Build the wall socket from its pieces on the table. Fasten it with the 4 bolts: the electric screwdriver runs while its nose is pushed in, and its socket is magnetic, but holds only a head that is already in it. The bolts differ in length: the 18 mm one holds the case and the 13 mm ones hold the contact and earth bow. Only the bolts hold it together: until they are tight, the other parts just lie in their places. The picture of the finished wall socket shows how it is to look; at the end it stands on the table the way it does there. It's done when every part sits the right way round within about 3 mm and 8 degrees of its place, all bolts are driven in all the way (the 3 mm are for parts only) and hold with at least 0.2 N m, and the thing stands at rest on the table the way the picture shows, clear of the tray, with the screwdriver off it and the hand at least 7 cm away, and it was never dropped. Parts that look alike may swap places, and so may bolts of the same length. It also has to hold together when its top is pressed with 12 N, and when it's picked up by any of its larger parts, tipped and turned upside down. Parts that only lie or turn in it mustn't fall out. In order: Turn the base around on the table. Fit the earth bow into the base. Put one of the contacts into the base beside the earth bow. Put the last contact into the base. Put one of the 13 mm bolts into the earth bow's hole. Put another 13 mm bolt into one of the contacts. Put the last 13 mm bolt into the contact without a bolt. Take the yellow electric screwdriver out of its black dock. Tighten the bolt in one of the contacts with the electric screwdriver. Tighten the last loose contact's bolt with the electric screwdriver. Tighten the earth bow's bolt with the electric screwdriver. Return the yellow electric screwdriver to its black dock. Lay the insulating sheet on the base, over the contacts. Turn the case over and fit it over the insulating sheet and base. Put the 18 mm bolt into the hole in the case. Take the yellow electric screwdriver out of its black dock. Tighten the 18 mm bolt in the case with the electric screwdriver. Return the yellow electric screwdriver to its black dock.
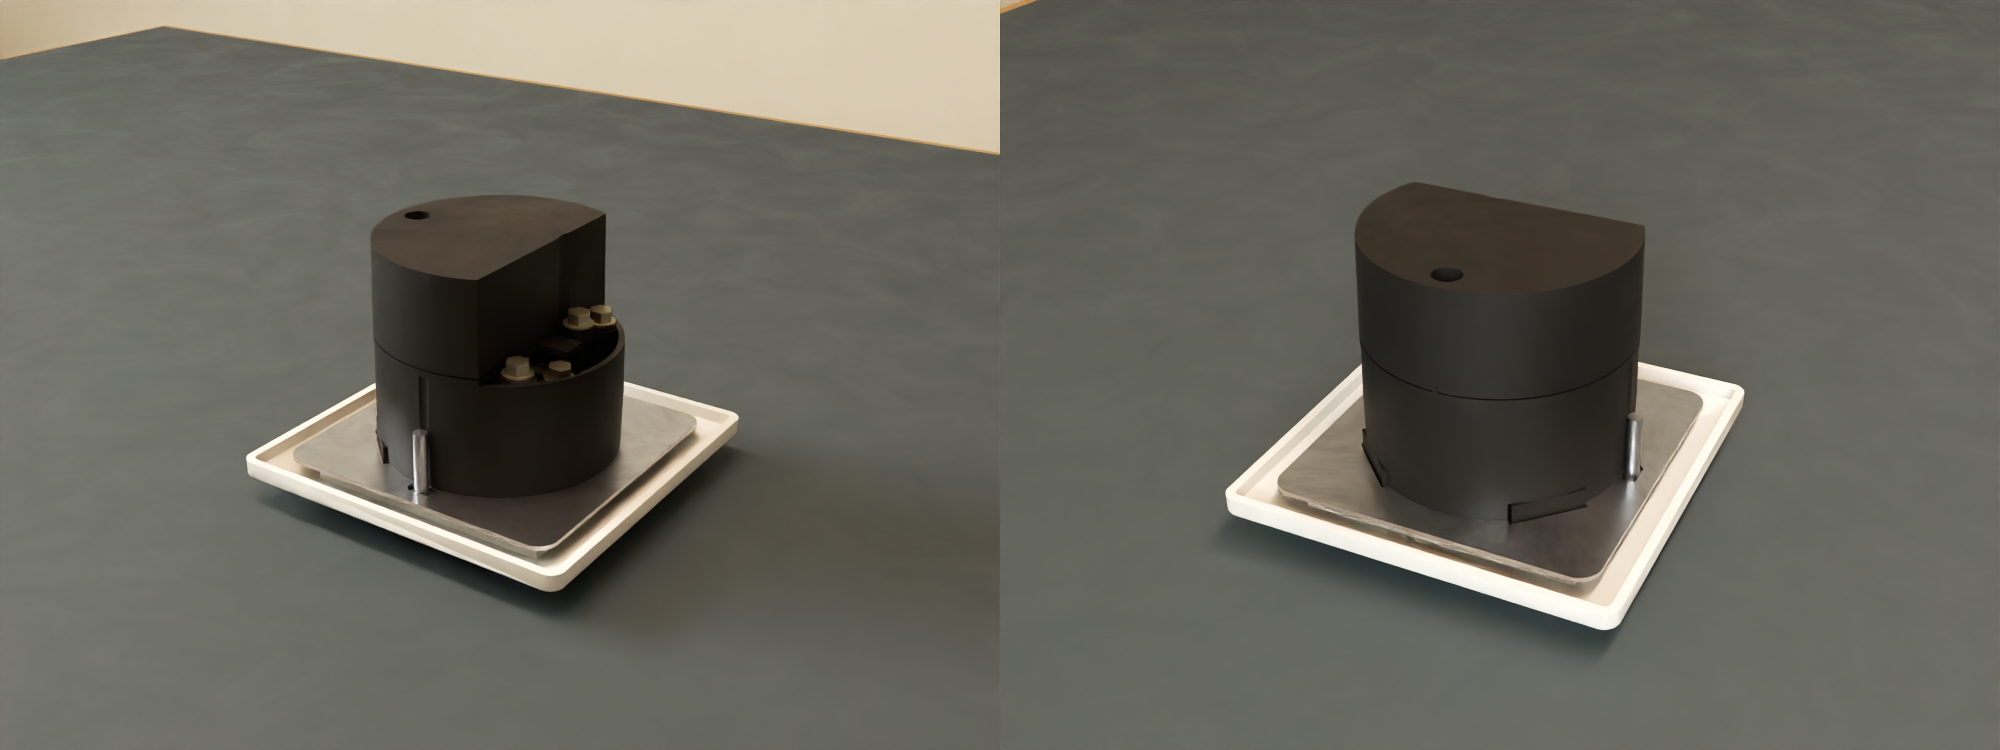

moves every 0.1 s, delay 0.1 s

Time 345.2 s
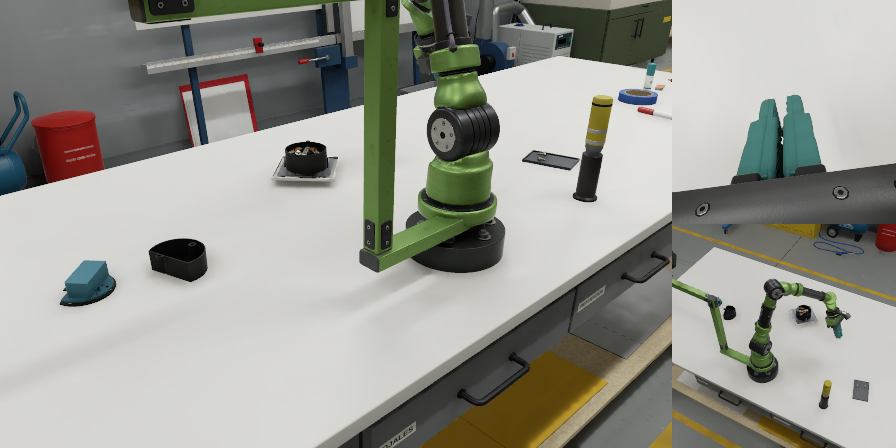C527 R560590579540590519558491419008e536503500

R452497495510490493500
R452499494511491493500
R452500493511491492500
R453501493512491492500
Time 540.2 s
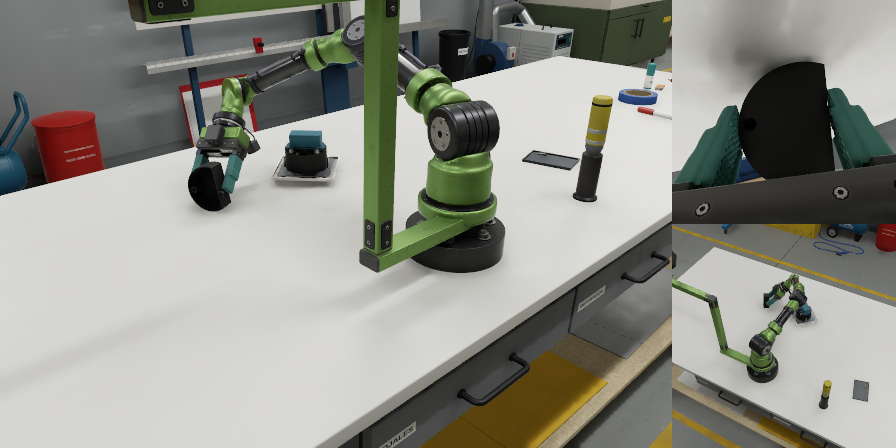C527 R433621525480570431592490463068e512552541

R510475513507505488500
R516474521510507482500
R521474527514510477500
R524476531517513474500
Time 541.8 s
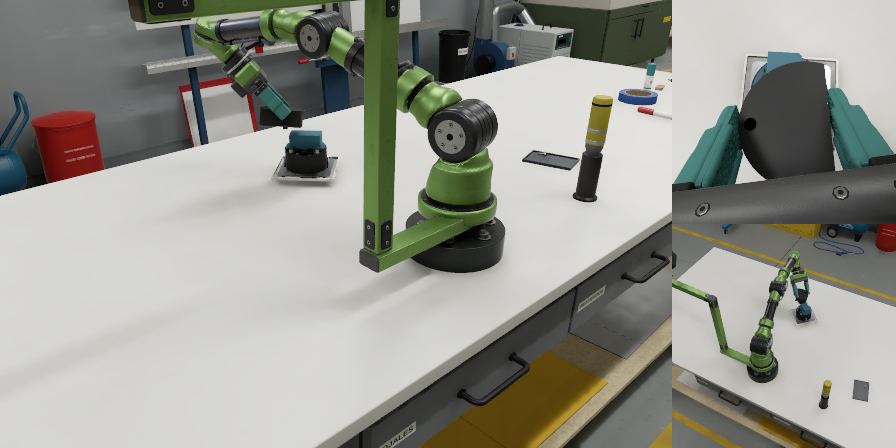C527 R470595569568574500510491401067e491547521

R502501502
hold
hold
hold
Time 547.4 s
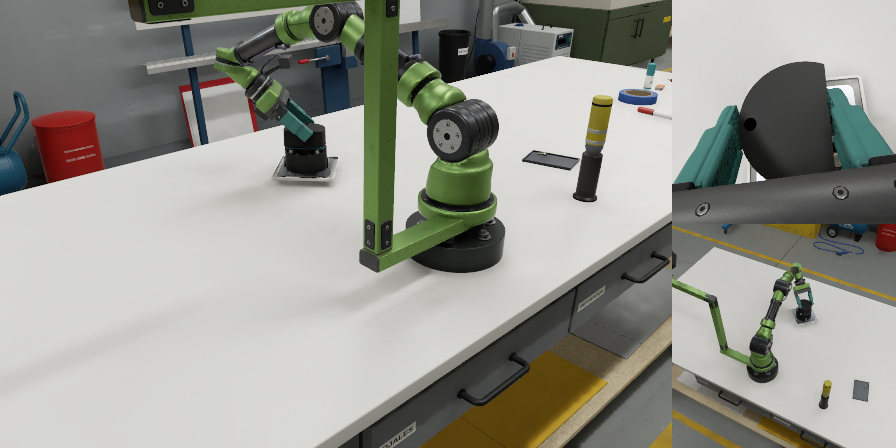C527 R482606570572569501499503400067e498541524

R500505500
R500499500
R500496500
hold
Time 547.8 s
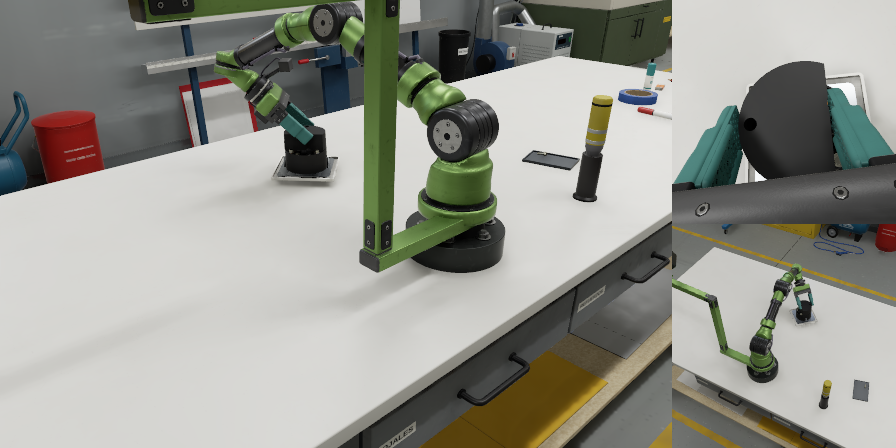C527 R482607570572569501499502400067e497541524

hold
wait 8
R501501500
hold
R499500500
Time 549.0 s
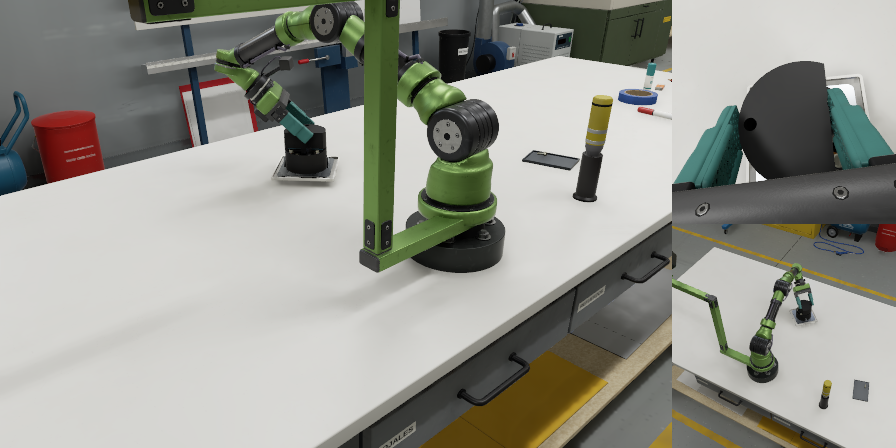C527 R482607570572569501499503400067e498541524

R498499500
R500500500
R501500500
hold
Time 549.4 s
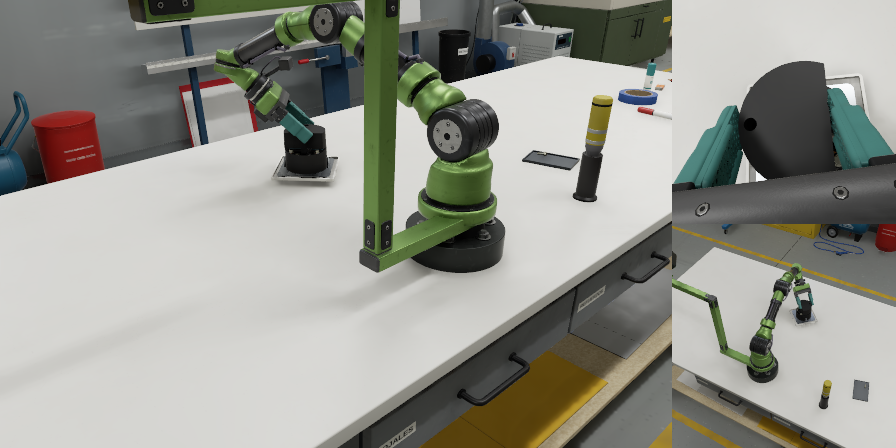C527 R482607570572569501499503400067e497541524

R500499499
R499500500
R499500502
R500500501
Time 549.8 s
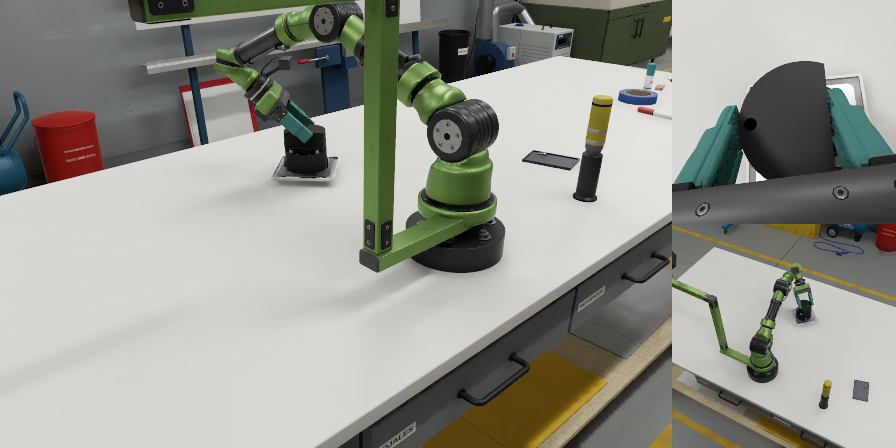C527 R482607570572569501499503400067e498541524

hold
R500501499
R500502500
R500503500
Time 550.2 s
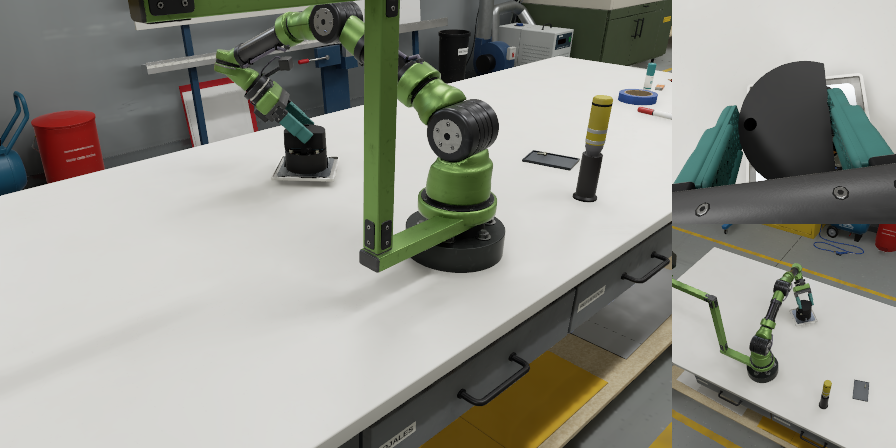C527 R482607570572569501499503400067e497541524

R500503500
R500502500
R500502500
hold
hold
R500500500
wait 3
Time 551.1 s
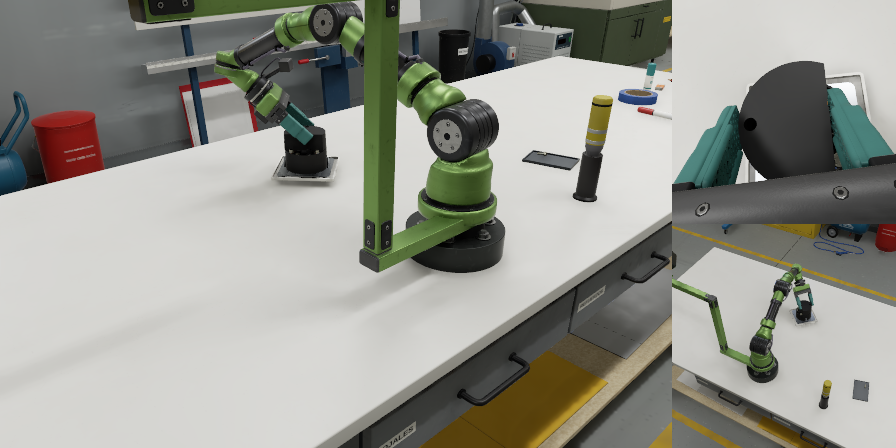C527 R482607570572569501499503400067e497541524

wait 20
R500500500500500500514
R500500500500500500513
hold
hold
hold
hold
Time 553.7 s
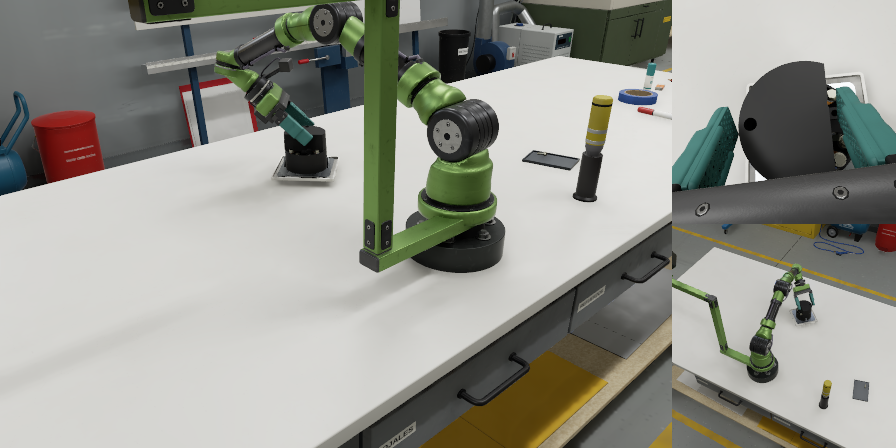C527 R482607570572569501499503400080e497541524

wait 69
R500499500
R499497500
R497493500
R494486499
R493481500500500500466
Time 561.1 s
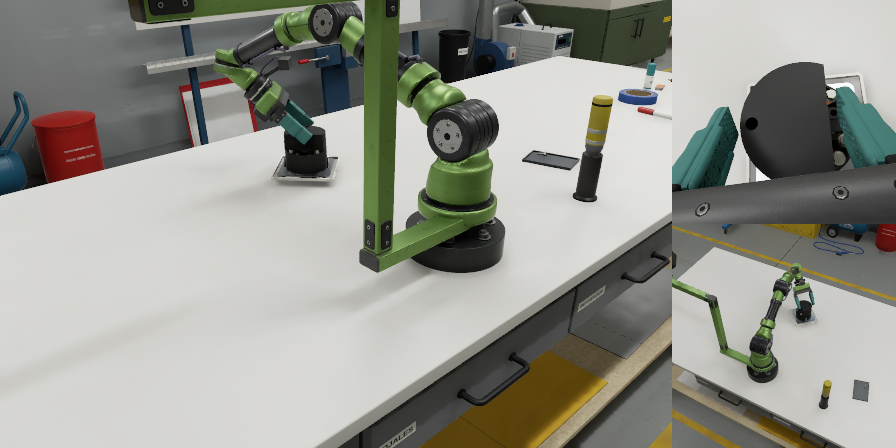C527 R481606570572569501499503400080e497541524

R499480502500501501500
R509483505501502502500
R524490509502503504500
R535497511503504505500
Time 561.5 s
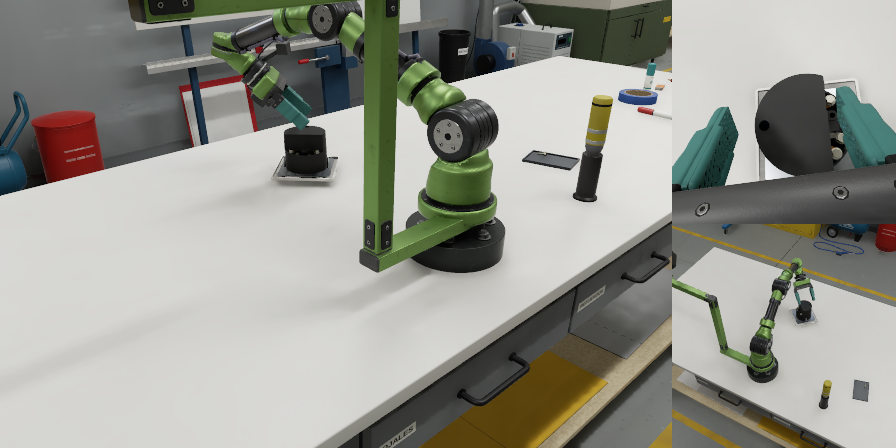C527 R481598571571571501498503400080e498538522

R541501512503505506500
R544503512503506506500
R545505512503506506500
R545506512503506506500
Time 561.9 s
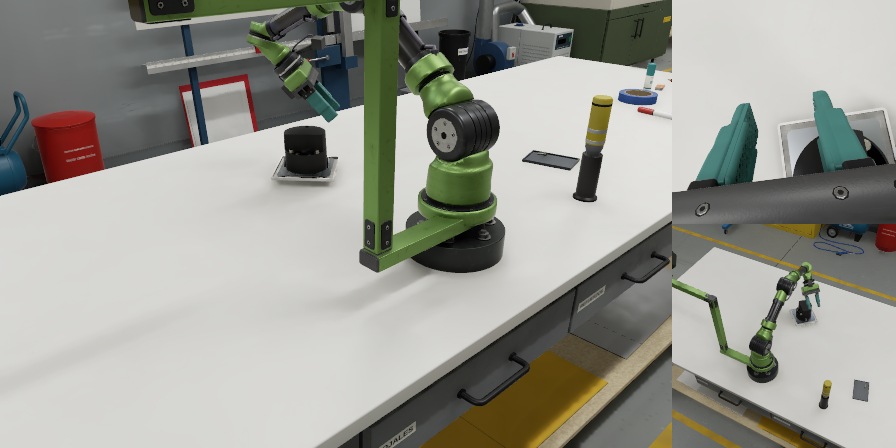C527 R498598576565576499490507401046e512527525

R545505511503506506500e534485503
R546505510503505506500
R547506510503505506500
R548507509502506506500
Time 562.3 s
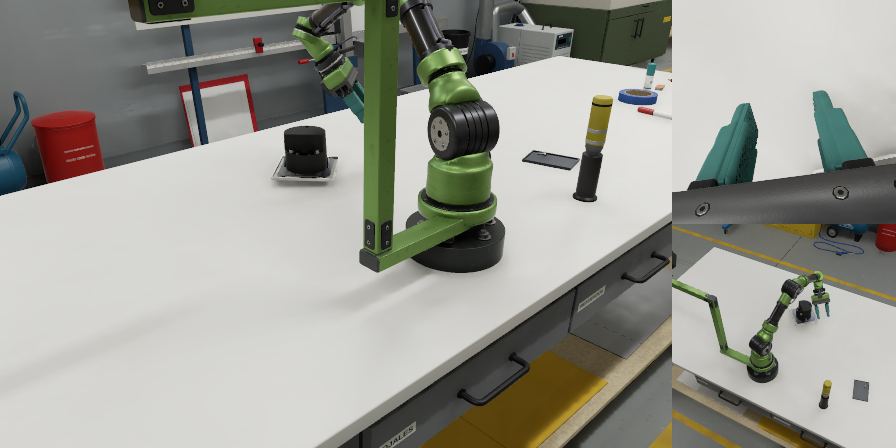C527 R518600581557582498481510402046e526520526

R548507508502506506500
R547507508502506506500
R547507507502506506500
R547506507502506505500
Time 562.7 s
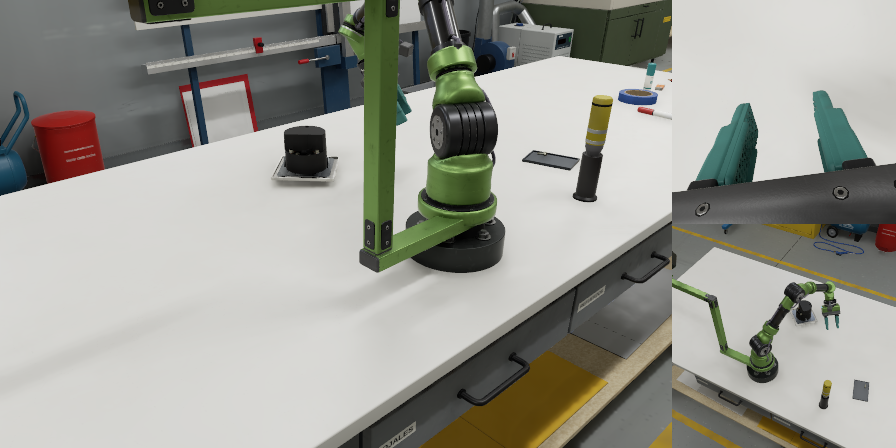C527 R539604585549587496471511405046e537517525

R547506506502506505500
R547507505502506506500
R548507504502507506500
R549507503501507506500
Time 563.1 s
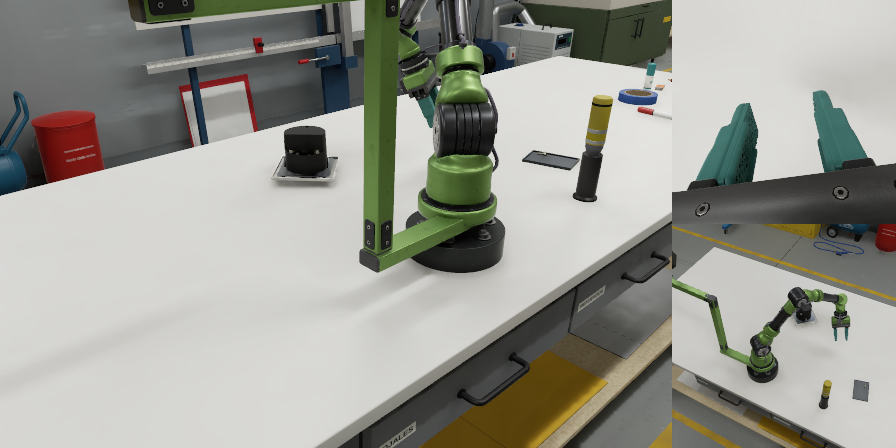C527 R559607587541591494462511408046e547516525

R549508503501506505500
R548508503502506505500
R548508502502507506500e516508506
R549508501501507506500e510510509
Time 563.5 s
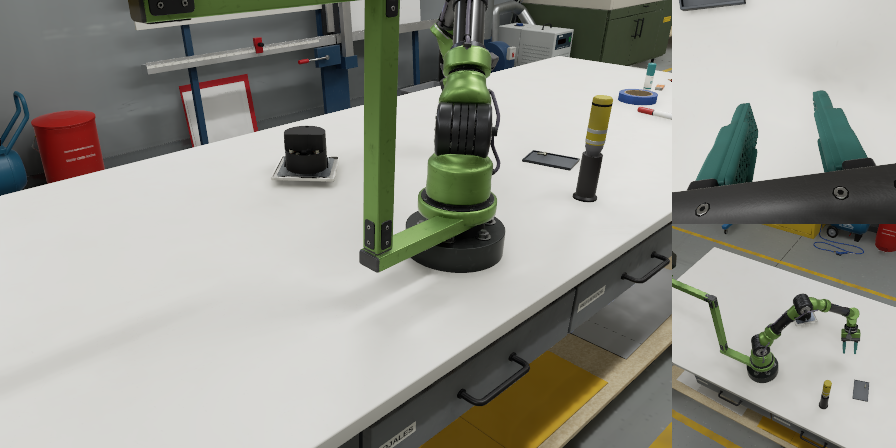C527 R581610589532594492452509413046e558518526

R548509501501506505500e510513511
R549510500501506505500e512516513
R549511499501507505500e513519515
R547510499500507505500e515522515
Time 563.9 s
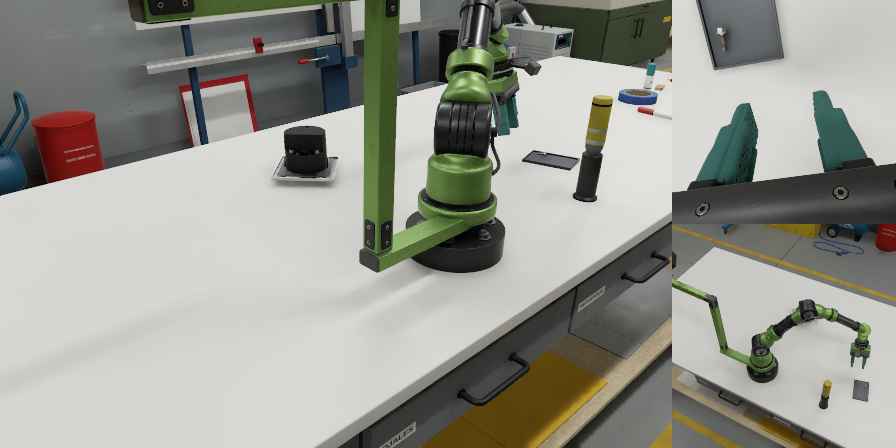C527 R602614589523597490443506418046e563523531

R542510499500506505500e516523514
R536509499501505504500e515522512
R525506498501504503500
R515503499
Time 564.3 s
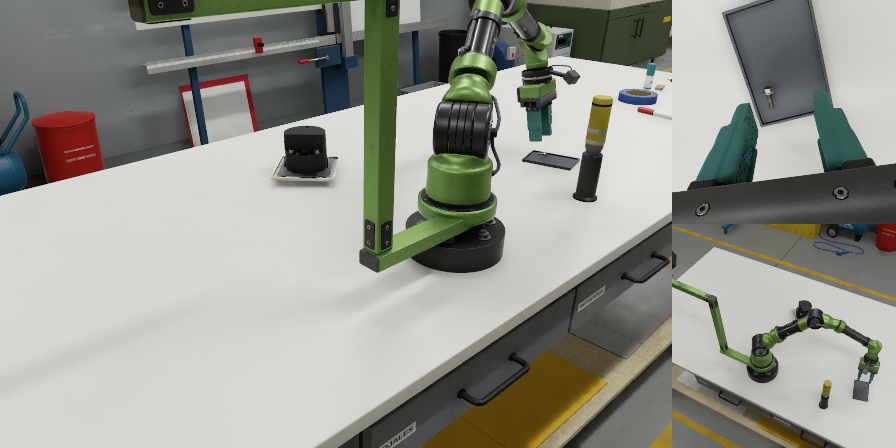C527 R621618589515598489435501424046e569533537

Re502505503
R502501500
hold
hold
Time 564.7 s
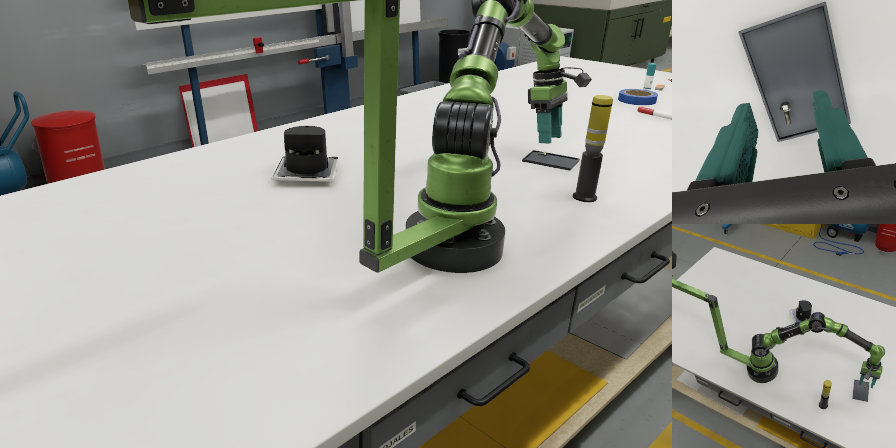C527 R625619588513599489434501425046e571536538

hold
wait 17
R500501500500500500467
R501503500
R501507499500501500500e497506505
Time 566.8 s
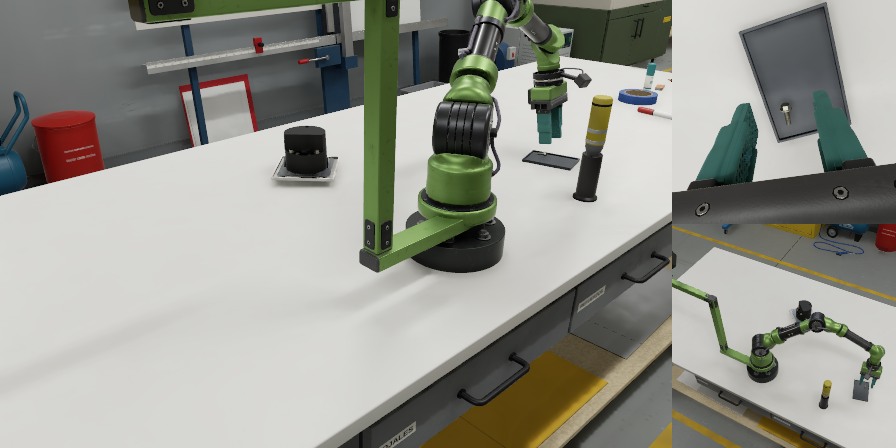C527 R625620588513598489434501425046e571536538

R502511499
R502513499500501500500e496509507
R502512498
R501510499e497507505
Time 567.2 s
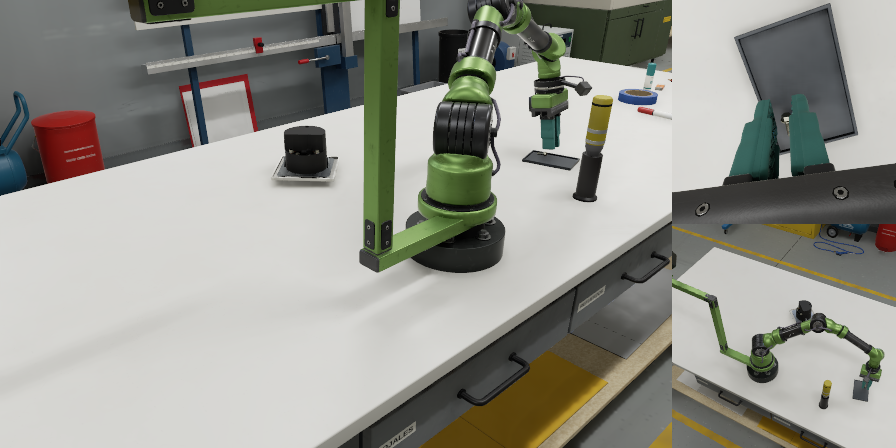C527 R626624588513598489432501426013e570539541

R501507499
R501504500
hold
hold
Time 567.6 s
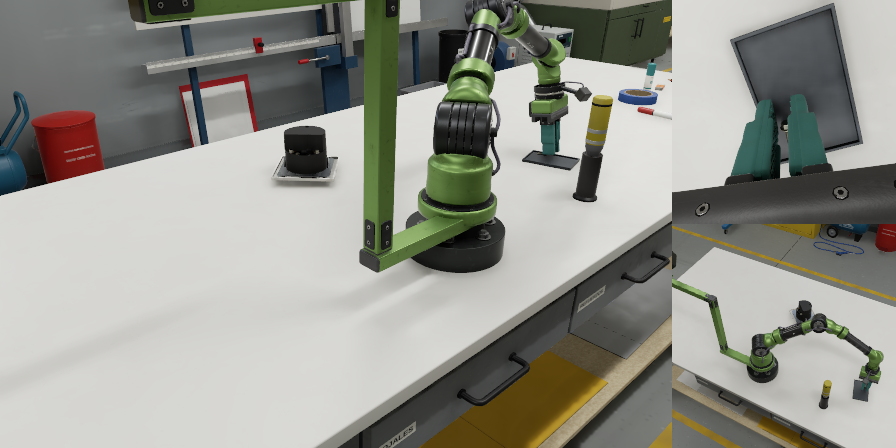C527 R626627588513598489432501426013e569541542

hold
R500500500
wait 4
R500501500
R500502500
R500502500
R500502500
R500502500
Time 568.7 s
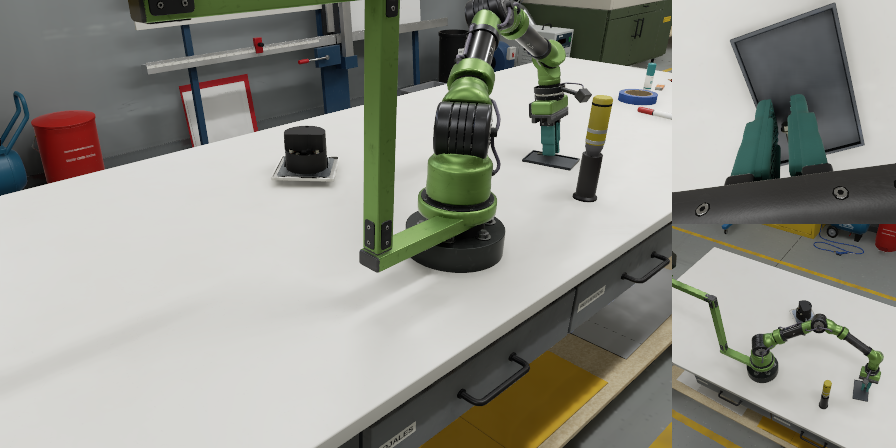C527 R626628588513598489432501426013e570541542

R500502500
R501502499
R501502499
Re497503502
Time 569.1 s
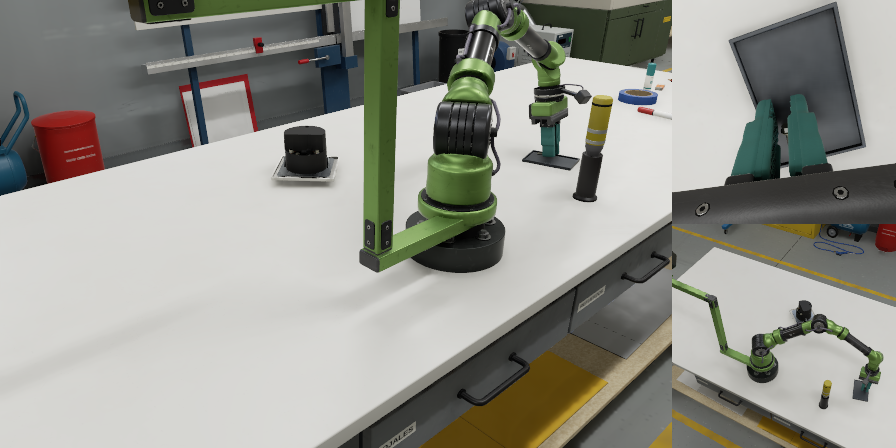C527 R626628587513598489432501426013e570541542

hold
hold
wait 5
R500500500500500500487
hold
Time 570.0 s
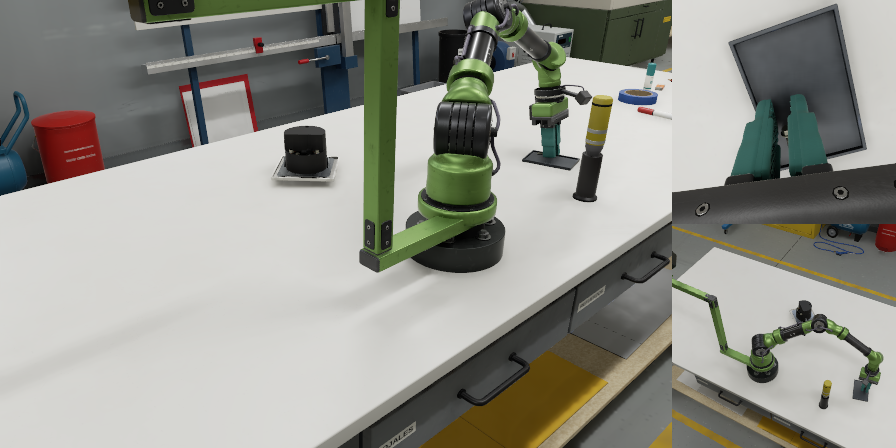C527 R626629587513598489432501426013e569542543

hold
hold
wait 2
R500499500
R499497501
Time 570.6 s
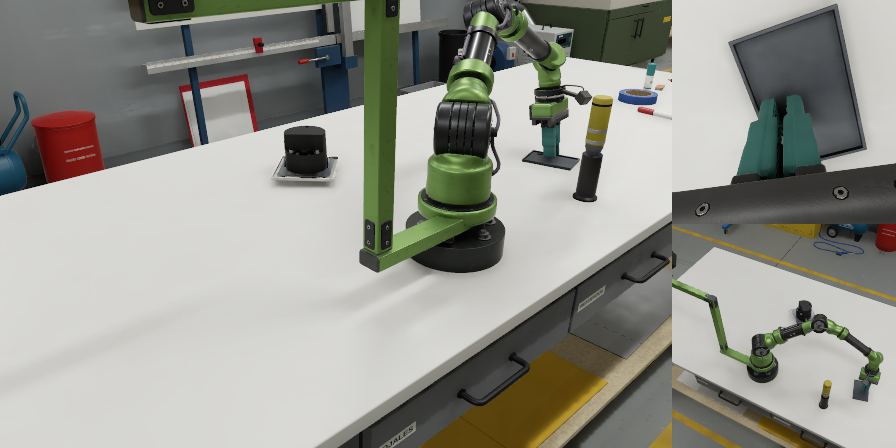C527 R626629587513598489432501426008e569542543

R499493501
R498489501
R498489501
R499491502
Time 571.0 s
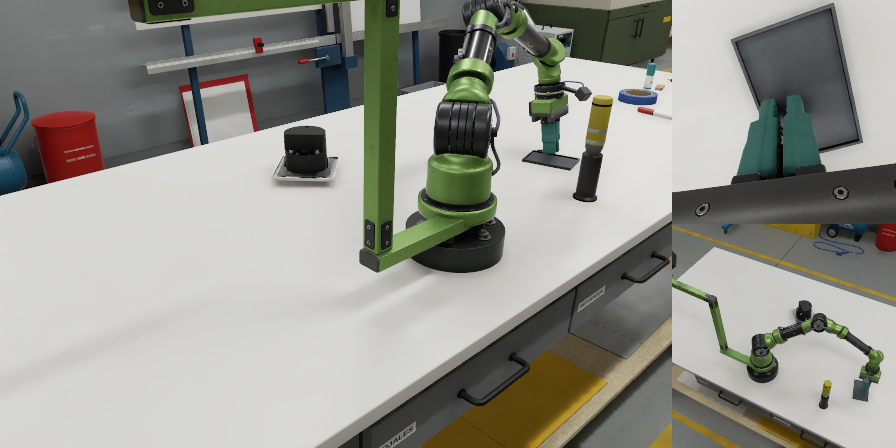C527 R626626588513598489432501426008e568540542

R500494501
R500498500
hold
hold
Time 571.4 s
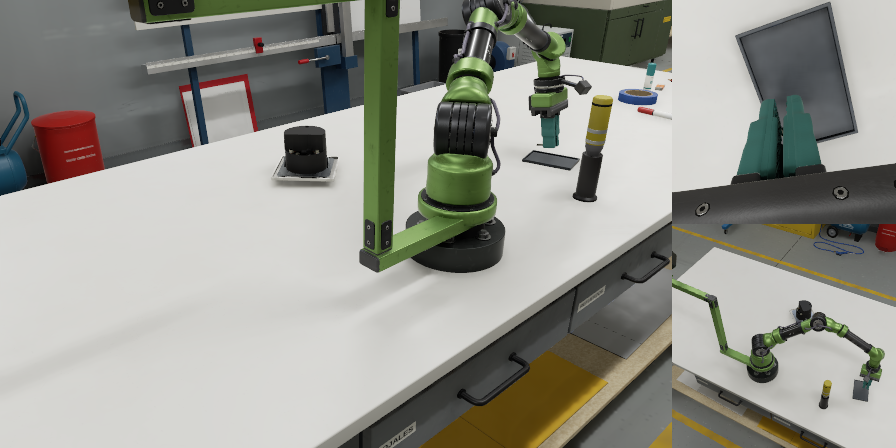C527 R625623588513598489432501426008e568540542

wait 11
R499499500
R497495500500499499500
R494489500500497498500
R488480500500495497500
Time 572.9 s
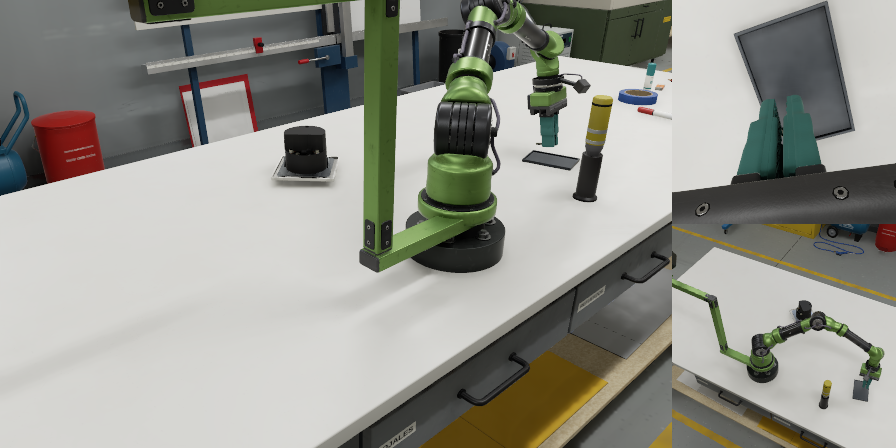C527 R624622588514598489433501426008e567539542

R481472501500492496500
R474467501500489494500
R469466500500487492500
R465467499501486491500
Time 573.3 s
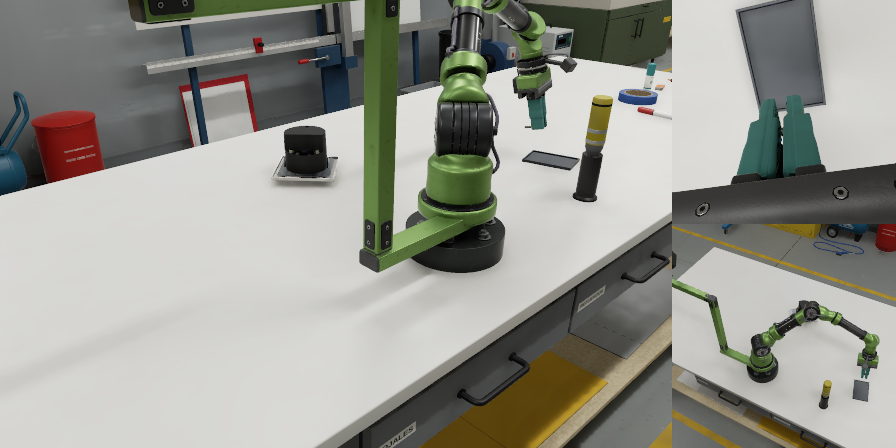C527 R615610588523597492445507417008e558529537

R462470499501485491500
R461473499501484491500
R460475499501484490500
R459477498501484490500
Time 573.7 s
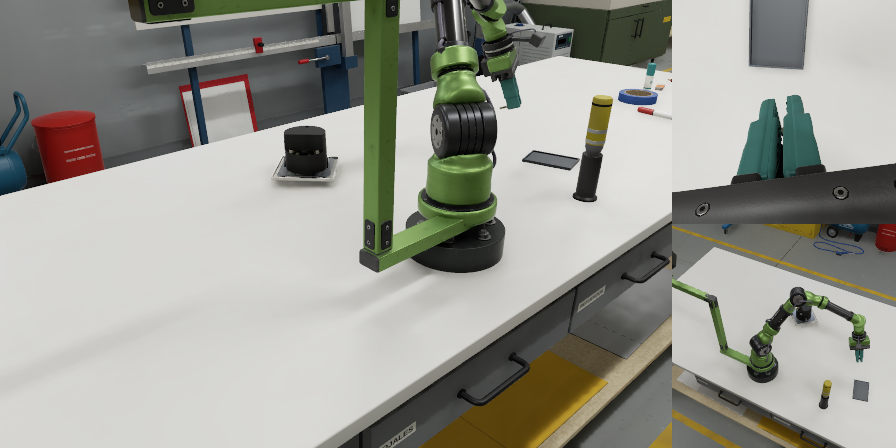C527 R599597588537593502467515407008e544516526

R457479497501483490500
R457480496502483489500
R457481496502483489500
R458483495502484490500
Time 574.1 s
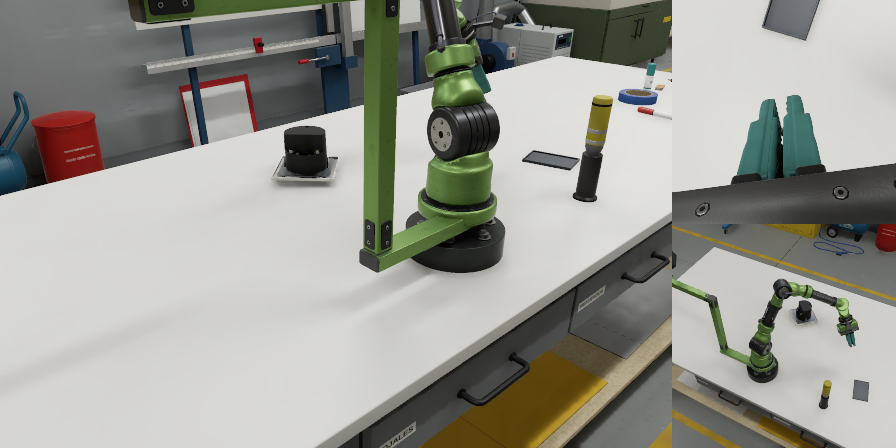C527 R580587587550585516495521402008e534508511

R457485494503484489500
R455487494503483489500
R453488494503482489500
R454490493504482489500
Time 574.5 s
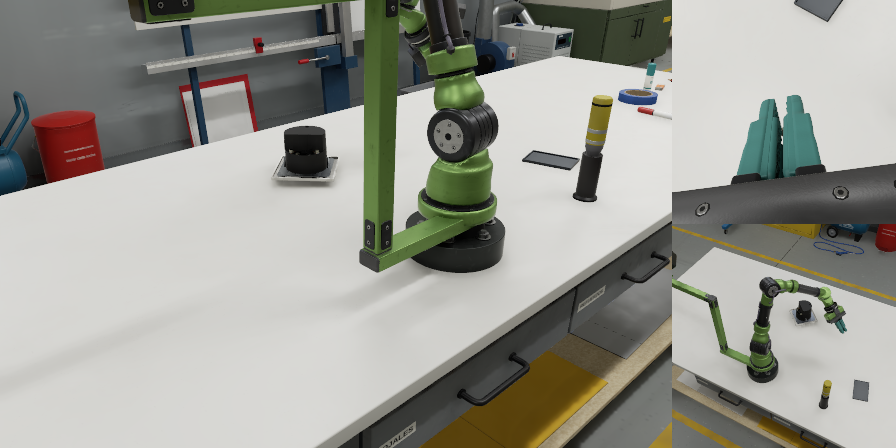C527 R561581584557575533524524406008e532503497

R454492492505483488500
R453494492505483488500
R451496491505482488500
R452498489506482488500
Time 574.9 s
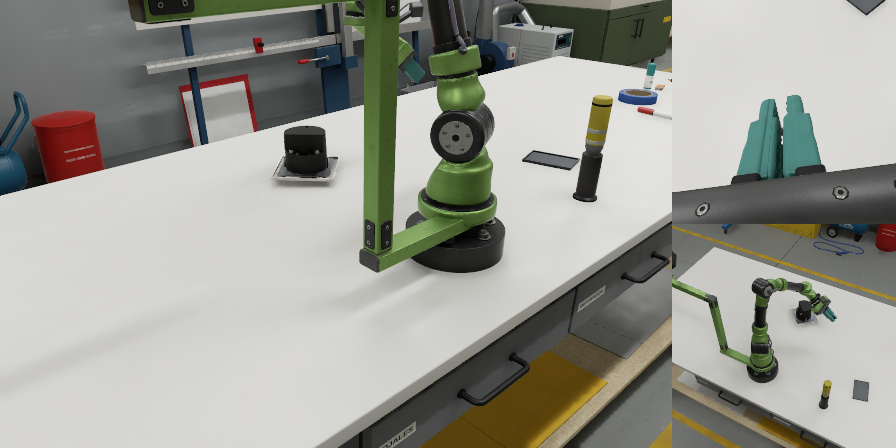C527 R540578580557562554552524418008e532502489

R453499489506483488500e486502490
R454502489507483489500
R454504488507483489500
R453506487508484489500
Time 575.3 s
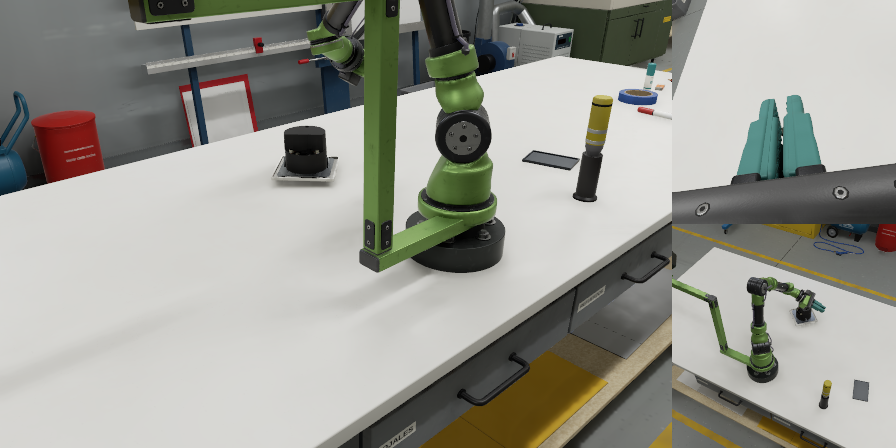C527 R519578575550546574575520437008e527502485

R453509486508484489500
R455512486509484489500
R456515486509484490500
R457517485509485490500
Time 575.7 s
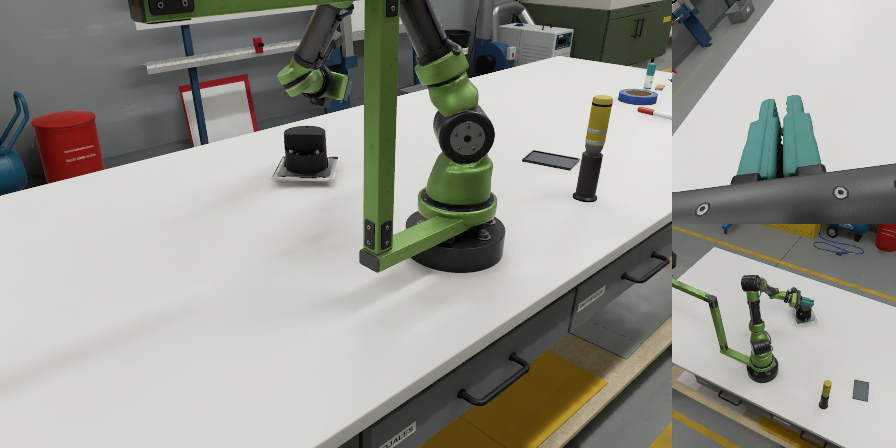C527 R499582569536528589590513459008e514506481

R458519484510486491500e463524491
R461523485509487492500
R466527487508488493500
R472528489508490494500e467532496
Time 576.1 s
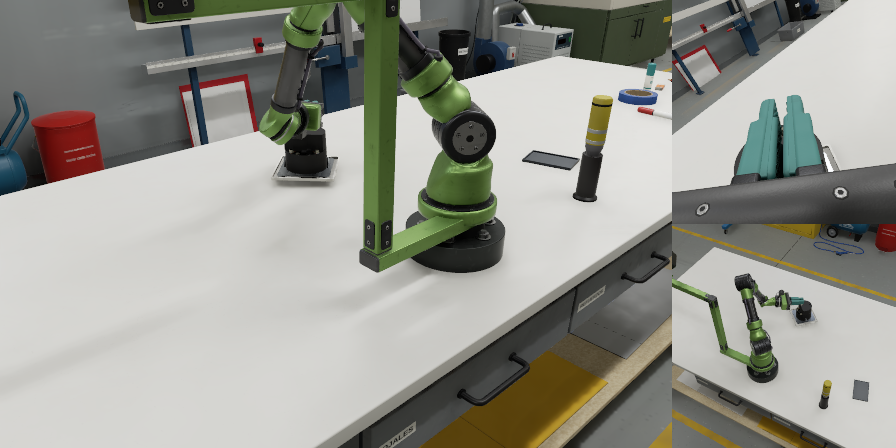C527 R482591563520511597598505480008e498517477

R477527491506492496500e474528504
R485520495503495497500
R492512497502497498500
R496506498
